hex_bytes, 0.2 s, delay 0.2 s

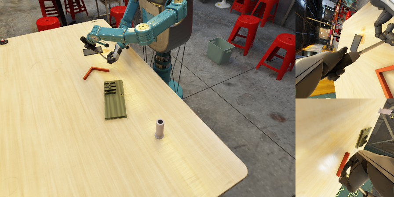R -292 790 1174, -89 46 0, 12 24 -96, 0, tips 19 39 106, 19 51 108, 7 45 63. L -404 688 1124, -51 85 -11, 30 6 -95, 0, tips 67 -95 78, 21 -31 72, 5 -29 61. Base. Camera 833, 0 71 71, 100 -1 0

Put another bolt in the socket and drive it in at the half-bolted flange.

7F37FD7F9800800800FFF800800800800800800800800800800800800800800800FFF800800800800800800800800800800800800
